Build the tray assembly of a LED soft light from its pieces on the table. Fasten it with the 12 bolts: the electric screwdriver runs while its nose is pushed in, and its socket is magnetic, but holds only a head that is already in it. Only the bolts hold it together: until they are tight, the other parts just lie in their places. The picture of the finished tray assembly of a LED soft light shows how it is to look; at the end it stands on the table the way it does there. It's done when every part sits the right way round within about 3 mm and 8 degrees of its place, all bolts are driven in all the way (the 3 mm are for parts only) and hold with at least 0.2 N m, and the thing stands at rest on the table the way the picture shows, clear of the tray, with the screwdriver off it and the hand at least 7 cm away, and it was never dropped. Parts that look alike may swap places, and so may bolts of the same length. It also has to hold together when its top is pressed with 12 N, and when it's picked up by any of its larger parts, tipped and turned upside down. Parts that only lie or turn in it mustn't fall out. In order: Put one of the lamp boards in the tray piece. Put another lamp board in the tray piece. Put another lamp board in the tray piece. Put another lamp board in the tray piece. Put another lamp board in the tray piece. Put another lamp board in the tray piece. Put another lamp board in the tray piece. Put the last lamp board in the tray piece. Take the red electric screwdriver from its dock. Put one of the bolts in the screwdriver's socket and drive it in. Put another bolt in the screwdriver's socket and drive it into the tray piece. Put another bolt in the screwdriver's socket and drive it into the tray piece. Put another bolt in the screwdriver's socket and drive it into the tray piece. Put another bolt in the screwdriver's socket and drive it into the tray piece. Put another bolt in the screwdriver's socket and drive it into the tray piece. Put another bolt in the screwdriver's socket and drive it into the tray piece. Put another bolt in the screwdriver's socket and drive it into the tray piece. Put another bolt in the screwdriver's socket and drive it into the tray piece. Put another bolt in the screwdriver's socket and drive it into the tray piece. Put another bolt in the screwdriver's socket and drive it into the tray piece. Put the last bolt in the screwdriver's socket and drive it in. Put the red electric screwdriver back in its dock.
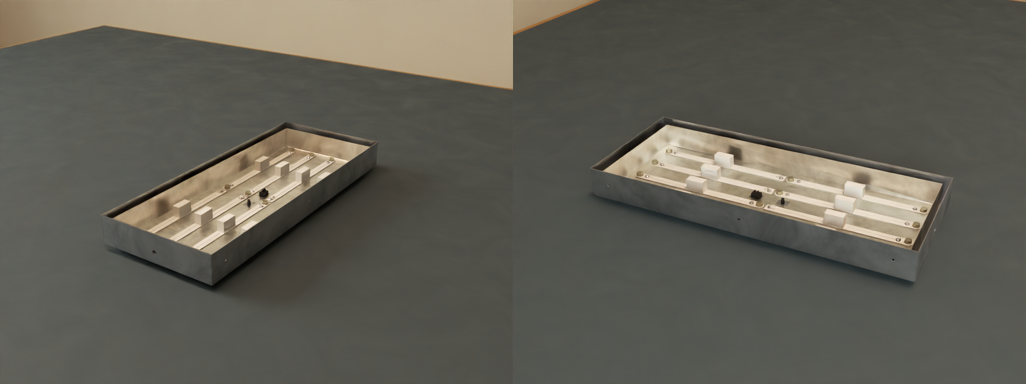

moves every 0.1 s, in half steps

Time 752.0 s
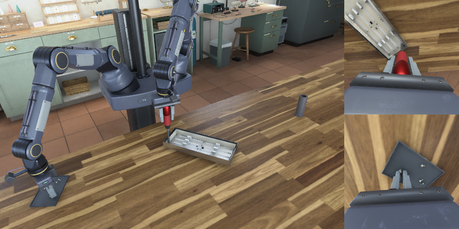C532 R377685410505600504439500579007e391570461 L486649477498600505405499468035e511536525

hold
hold
R500500504
hold
hold
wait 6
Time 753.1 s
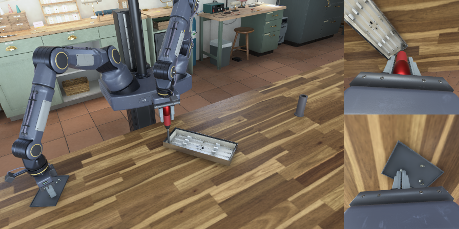C532 R377685410505600504439500579002e391570461 L486649477498600505405499468035e511536525

hold
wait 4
R500488504
R500468506500502500500
R523458507500516500500
R556462512500538500500
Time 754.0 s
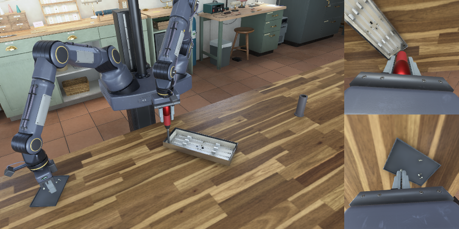C532 R380679411505600503446500584002e392565462 L486649477498600505405499468035e511536525

R586474516500558500500
R598480518500570500500
R605486519500572500500e582468501
R607490518502574501500
R612492517502576501500 L507500505498500504500
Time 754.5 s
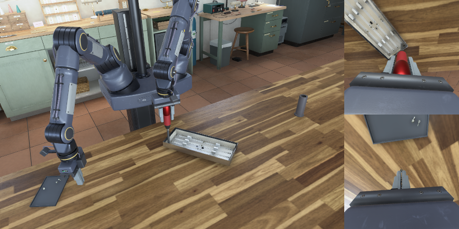C532 R407675415506600500509500600002e411555463 L486649477497600505405499468035e511536525

R610492517503576503500 L517498507495500511500
R612492517504578506500 L526500511494500521500
R606490515508576512500 L534502512491500527500
R604490516515576517500e632526519 L536504512490500530500
R600490519520576519500 L536506512490500530500
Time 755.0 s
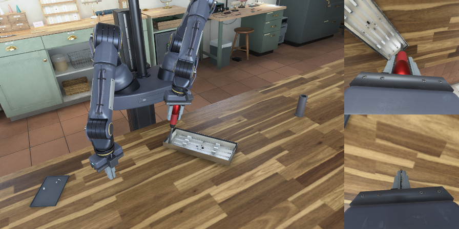C532 R436673419496600507572498569002e441556467 L494650480474597497408474469035e529536530

R601492524529576518500 L530506512491500527500
R600492525536576519500 L522504509492500520500
R598492525543574515500 L515500506495500513500
R595492526547572511500 L507492503497500507500
R593496527550572503500 L504478502
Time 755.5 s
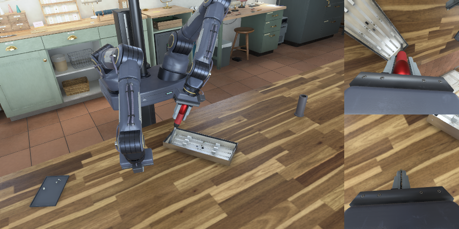C532 R462671426499589546600498507002e456574466 L499650481460591493413460471035e544540534

R591502526549572496500 L499464502501500498500
R593504525549572490500 L500450485503500493500
R598502525547572485500 L504442458503500486500
R602502526546574478500e472542484 L513446430506500481500
R602500526542574472500 L522460414506500479500e458518455
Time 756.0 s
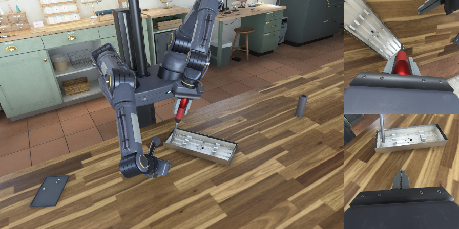C532 R486672433540563566586498450002e449593459 L501638473469595496410469470035e537535534

R594500523536570469500 L526470405507498477500
R585500519530564469500 L526472405507498477500
R566492512521550474500 L521464401505500476500
R545496507515536484500 L518470402505500476500
R523496501508520490500 L516476414504500480500
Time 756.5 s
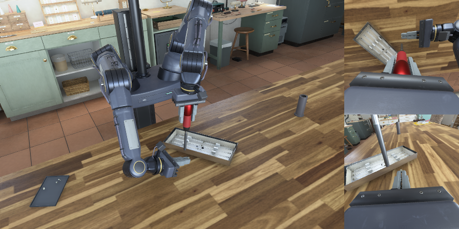C532 R507672437581534548551500414002e445592457 L507630446489599503406491468035e524547518

L514486434502500484500
L509498461500500489500
L504512484500500496500
L503512499
hold
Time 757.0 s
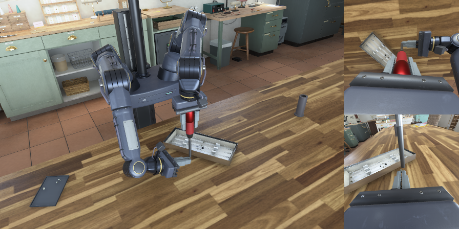C532 R508672437583532546548500412002e444592457 L509631436498600505405499468035e517557510

hold
R500498504499502502500
hold
R501498503
hold
hold
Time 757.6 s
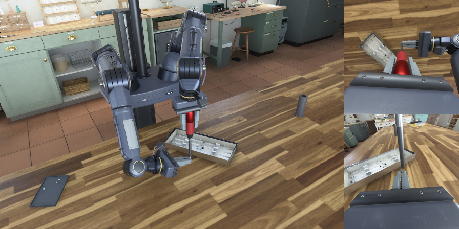C532 R508672437583532545548500412002e445591457 L509631436497600504405499468035e518557510

hold
hold
hold
hold
L501498503
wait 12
L498498506
L496502509
L496504509
R499498502 L499504508
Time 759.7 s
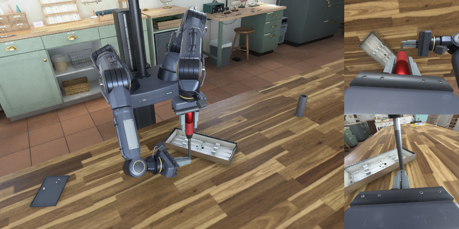C532 R508672437583532545548500412002e445591457 L508632437498600505405499468035e518557510

L500502504
L500502504
L500502504500506500500
L500500504500516500500
L502500505500534500500
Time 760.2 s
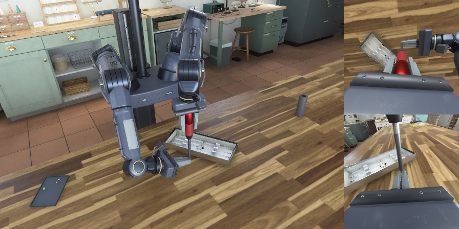C532 R508672437583533545548500412002e444592457 L508634438498600505404499471035e518557510

L502500505500554500500
L504500506500572500500
L502500505500586500500
R499496502501500498500 L502500505500590500500
L501500503500594500500
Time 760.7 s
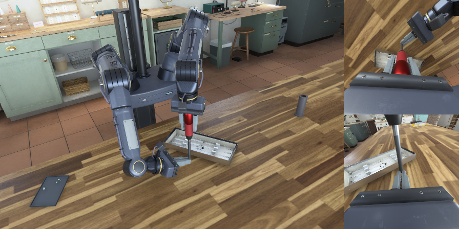C532 R508672437583532545548500412002e444592457 L509634438501600504408499540035e520557511

L502498501500592500500
L500498500500588500500
R501496503 L502498501500562500500
L501498503500520500500
L501498503500476500500
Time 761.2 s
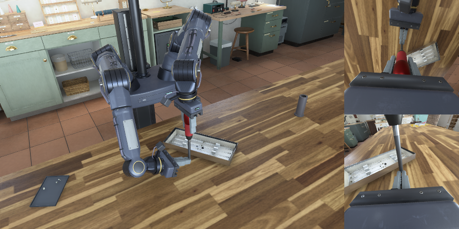C532 R508672437583532545548500412002e444592457 L509634437503600503447499585035e522557511

L500498504500446500500
L498498506500426500500
L498498506500414500500
L496498505500408500500
L497500503500408500500
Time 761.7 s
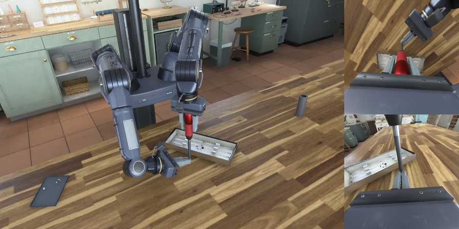C532 R508672437583532545548500412001e444592457 L509634438501600504409499542035e519557510

L498498504500412500500
L498498504500412500500e499504497
L498496504500428500500
L499496502500464500500
L499494502
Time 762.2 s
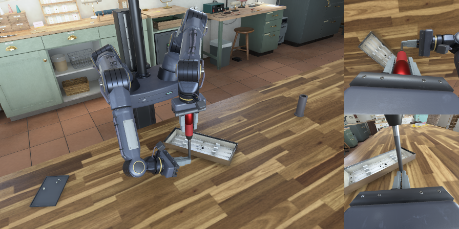C532 R508671437583532545548500412002e444592457 L508634438498600504405499469035e518556511

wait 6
L501494503
hold
hold
hold
hold
hold
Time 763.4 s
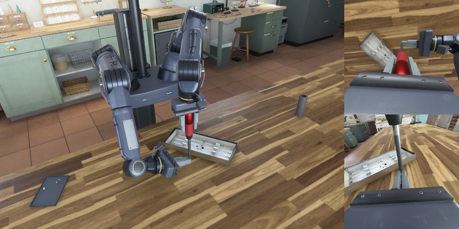C532 R508671437583532545548500412001e444592457 L508634438498600505405499469035e518557510

hold
L501498503
hold
L500498504
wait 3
L499498502
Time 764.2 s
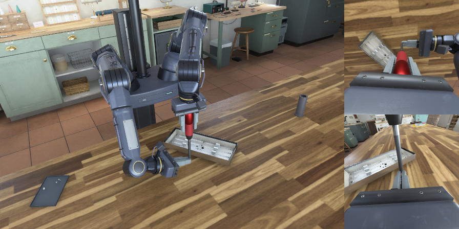C532 R508671437583532545548500412001e444592457 L508634438498600504405499469035e518557510

hold
hold
hold
hold
hold
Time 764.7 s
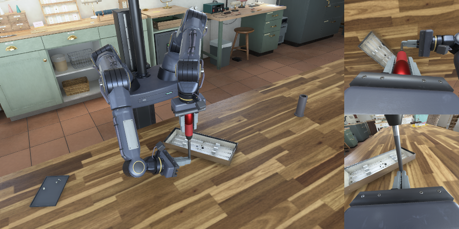C532 R508672437583532545548500412001e444592457 L508634438498600504405500469035e518557510

hold
hold
hold
hold
hold
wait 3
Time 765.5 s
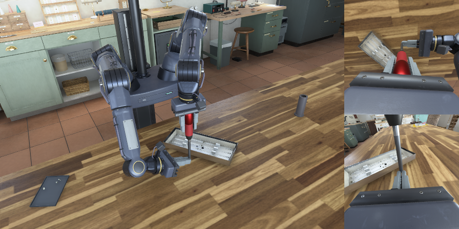C532 R508671437583532545548500412001e444592457 L508634438498600505405500469035e518557510

hold
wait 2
R501500503500500500514
R501500503500500500510
hold
hold
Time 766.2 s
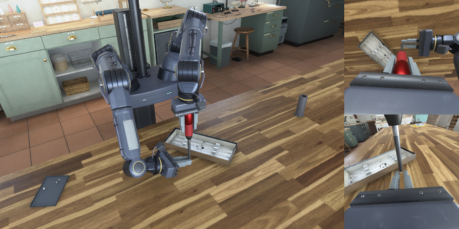C532 R508672437583532545548501412011e444592457 L508634438498600505405499469035e518557510

L503490503
L503476503
L515472506
L540484512
R493498501497502501500 L566502518
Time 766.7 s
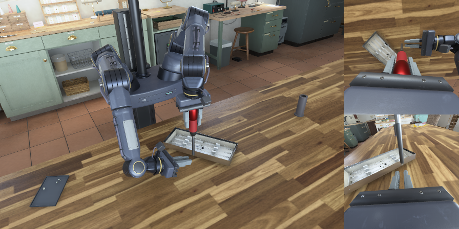C532 R507672437583532545548500412011e444592457 L514631439498600504405499469035e520555512

R479498498496506505500 L583510523
R457498495495512511500 L590512528
R429500495492518519500 L591510526
R406500492491524522500e472432504 L593510525
R398498486492526525500 L590510524
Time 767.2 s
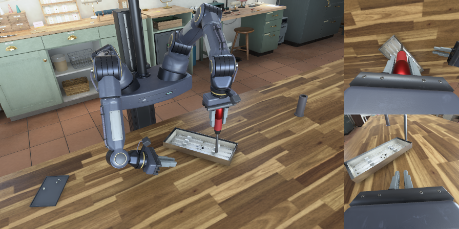C532 R493672435584544532535500406011e439580457 L536634445498600504405499469035e533553517

R395496483493528527500 L574516519
R390494483493528527500 L545526512
R389496485495528528500e477446514 L517534505
R391500488497528529500 L504534500
R392502489497530529500 L502528501
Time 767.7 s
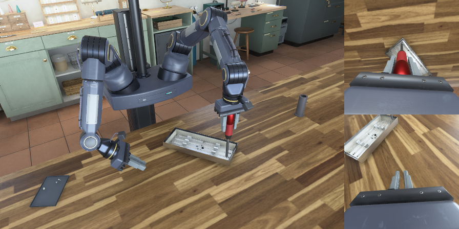C532 R461672430573568505506501400011e431564460 L547643447498600505405499469035e538557517

R393506487499530530500 L500516500
R392506484501528529500e494478510 L499506502
R389504485503528529500 L499504502
R389502487505530530500
R386500488507530531500 L501500503
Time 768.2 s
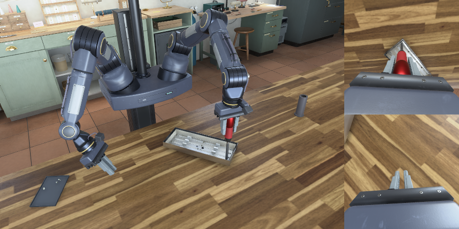C532 R431673426551585489478501403011e427557463 L547646446498600504405499469035e539559516

R387500491508530529500e506498502
R388502489509530530500
R388504489512532529500 L499496502
R388504489512532529500
R387502491513530527500
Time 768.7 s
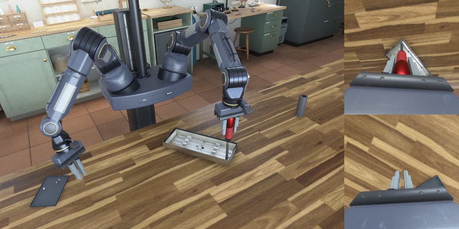C532 R401674422523596488451501413011e427559462 L547646446498600504405499469035e539559516

R389500487515530526500e510546480
R390500483517532526500
R391504482520530525500
R396508486517528522500
R415514491515524517500
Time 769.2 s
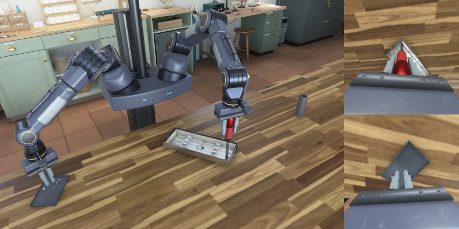C532 R374676418502600500430501428011e425573456 L547646446498600504405499469035e539559516

R443518496510516513500
R471526501
R492526503
hold
R501502503
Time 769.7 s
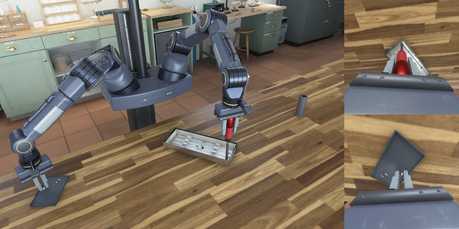C532 R367681417496600505425500433011e422581454 L547646446498600504405499469035e539559516

hold
R501498503500502500500
hold
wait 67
R499506502 L503498503
R500512500
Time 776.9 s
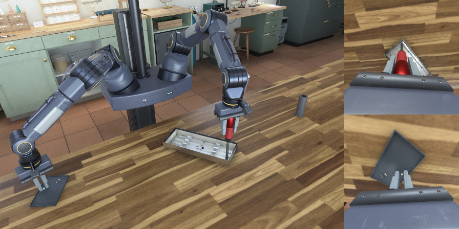C532 R366683417496600505425501434011e421582454 L547646446498600504405499469035e539559516

R502512501 L501500503
R502508501e505516498 L499500502
R501506503 L501502503
R501504503 L501502503
L501502503
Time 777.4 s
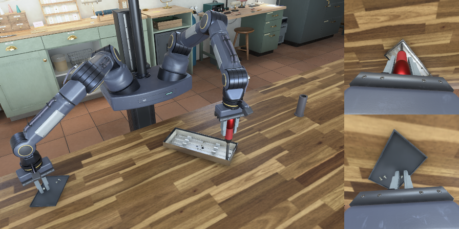C532 R367685417496600505425500434011e422585453 L547647446498600504405499469035e539560516

hold
L501500503
hold
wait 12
L499496502
R501500503500500500489
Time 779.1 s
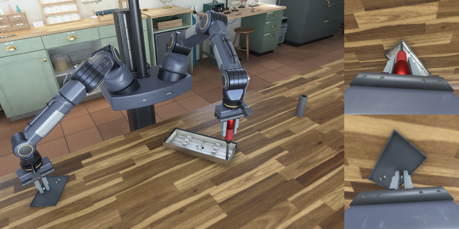C532 R367685417496600505425500434011e422585453 L547648446498600504405499469035e539560516

hold
L501498503
L501500503
L501502503
hold
hold
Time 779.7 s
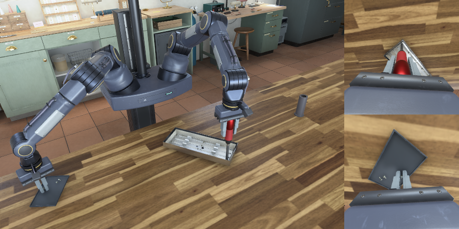C532 R367685417496600505425500434006e422585453 L547648446498600504405499469035e539560515

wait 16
R501494503
R501486503 L503500503
R508480501 L504500506
R518482499
R520494498 L502500505
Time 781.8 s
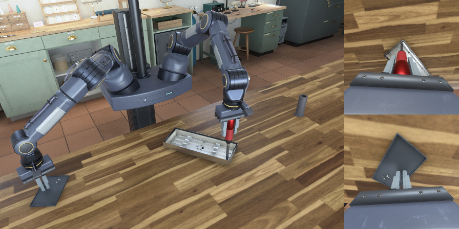C532 R369682416496600505425501434006e423582454 L547648446497600504405499469035e539560516

R513508499
R506514502
R501510503 L499500502
R502504501500500500514
R502500501500500500504 L499502502
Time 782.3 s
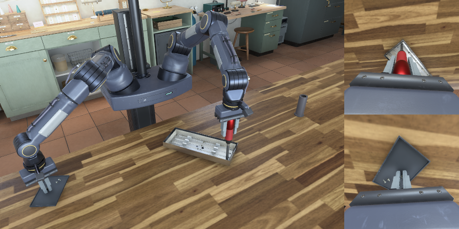C532 R370685416496600505425501434007e424584454 L547648446498600504405499469035e539560516

hold
hold
hold
hold
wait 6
R501492503
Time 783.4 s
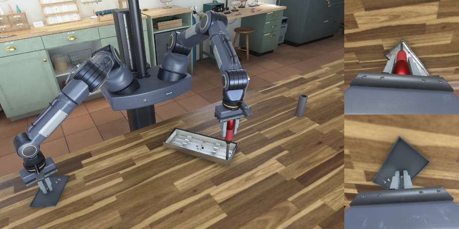C532 R370685416497600505425501434010e424584454 L547648446498600504405500469035e539560515

R501484503
R497480507500500500503
R490484515
R485488520
R486492518
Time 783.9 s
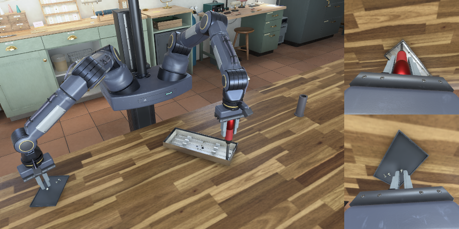C532 R368681419497600505425501434012e423581454 L547648446498600504405500469035e539560515

R490494513499500502503
R494496509500500500495
hold
hold
hold
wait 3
